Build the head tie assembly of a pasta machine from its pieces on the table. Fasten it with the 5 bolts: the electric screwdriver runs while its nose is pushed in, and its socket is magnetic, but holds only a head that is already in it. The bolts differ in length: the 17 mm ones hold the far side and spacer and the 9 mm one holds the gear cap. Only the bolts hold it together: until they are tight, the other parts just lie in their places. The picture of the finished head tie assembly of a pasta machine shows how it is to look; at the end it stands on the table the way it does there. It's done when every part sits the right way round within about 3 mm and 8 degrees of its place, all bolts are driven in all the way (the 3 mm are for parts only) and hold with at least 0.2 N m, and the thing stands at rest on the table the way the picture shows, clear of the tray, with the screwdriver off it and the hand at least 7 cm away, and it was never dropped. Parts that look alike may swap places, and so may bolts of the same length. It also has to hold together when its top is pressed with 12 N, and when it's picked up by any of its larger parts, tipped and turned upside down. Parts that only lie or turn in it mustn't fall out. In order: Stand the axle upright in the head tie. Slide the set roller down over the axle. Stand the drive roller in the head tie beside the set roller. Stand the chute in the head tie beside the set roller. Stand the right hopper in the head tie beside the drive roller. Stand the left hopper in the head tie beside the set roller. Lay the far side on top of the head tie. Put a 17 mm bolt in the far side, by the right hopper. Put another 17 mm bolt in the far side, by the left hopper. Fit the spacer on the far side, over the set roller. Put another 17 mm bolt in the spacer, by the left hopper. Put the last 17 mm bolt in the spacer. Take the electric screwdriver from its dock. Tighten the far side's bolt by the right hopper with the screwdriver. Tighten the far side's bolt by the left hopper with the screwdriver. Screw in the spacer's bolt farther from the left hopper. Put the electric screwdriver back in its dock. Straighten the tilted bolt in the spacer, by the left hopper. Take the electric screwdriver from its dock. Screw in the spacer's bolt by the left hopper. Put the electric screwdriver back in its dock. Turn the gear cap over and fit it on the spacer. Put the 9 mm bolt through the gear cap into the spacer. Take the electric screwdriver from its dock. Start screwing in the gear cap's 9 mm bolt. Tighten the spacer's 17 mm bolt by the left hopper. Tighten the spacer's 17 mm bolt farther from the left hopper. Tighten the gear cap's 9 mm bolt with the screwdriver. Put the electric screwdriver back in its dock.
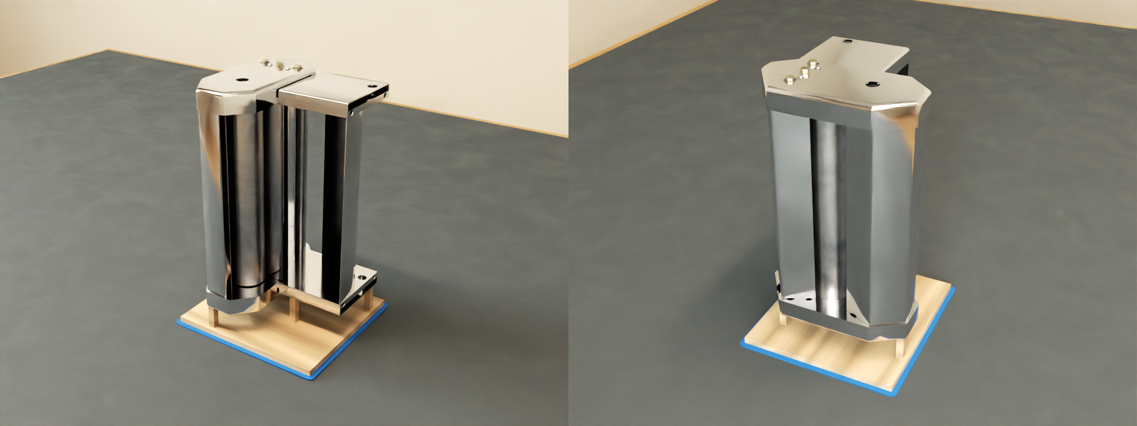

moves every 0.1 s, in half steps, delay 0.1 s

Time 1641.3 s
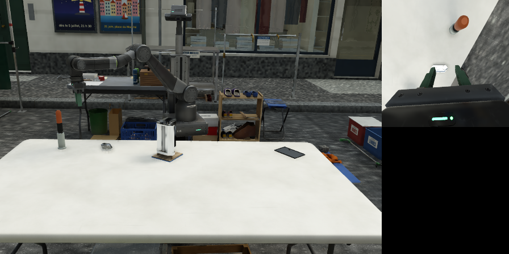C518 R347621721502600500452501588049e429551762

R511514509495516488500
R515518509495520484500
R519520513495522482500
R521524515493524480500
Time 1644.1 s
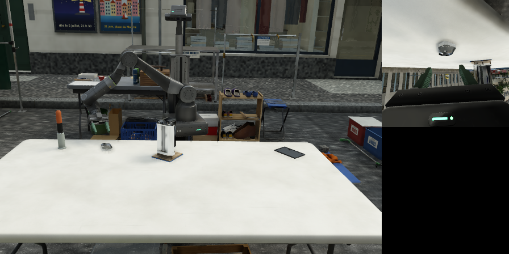C518 R375668736541550424587504550069e407564787

R509528487497512492500
R509522487500506496500
hold
hold
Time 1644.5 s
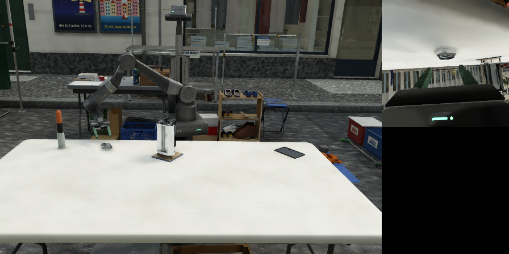C518 R376674733538547420590500543069e406567787

hold
R502500500
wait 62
R502502500
R508512493
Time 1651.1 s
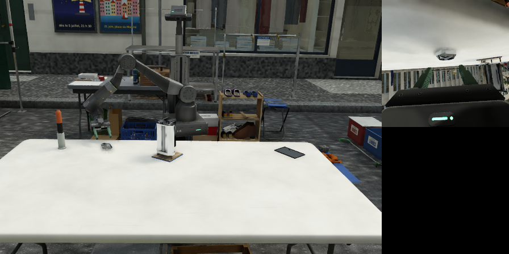C518 R376674733538547420590500543069e405567786

R513522487498502500500
R515532483
R513534483
R511528485
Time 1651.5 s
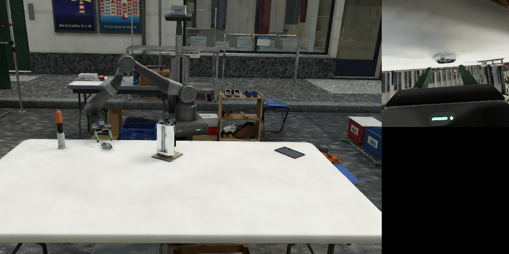C518 R378679731537546419591500542069e404570785

R509518489
R506510494
hold
hold
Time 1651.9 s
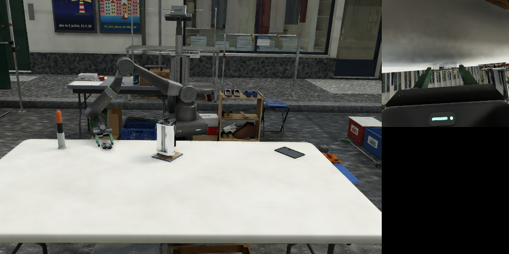C518 R380683729537546419591500542069e403573783

R502498500500500500460
R502498500500500500460
R502498500500500500460
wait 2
R500498500500500500460
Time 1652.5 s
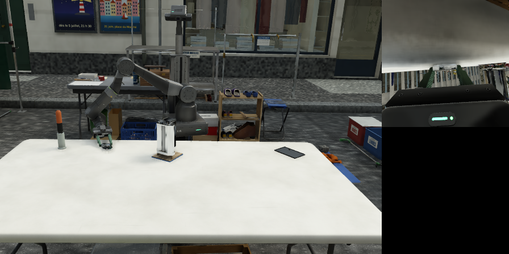C518 R380683729537546419591500542055e403573783

R500498500500500500490
R502500500500500500490
R502500500500500500490
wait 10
R502494500504500502500
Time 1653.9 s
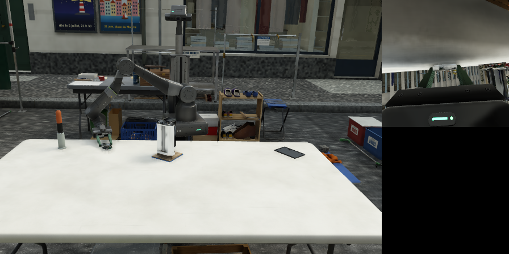C518 R379683729537546420591500542055e403573783

R502488500508500505500
R502482500514500507500
R502478500519500509500
R504474498523500511500
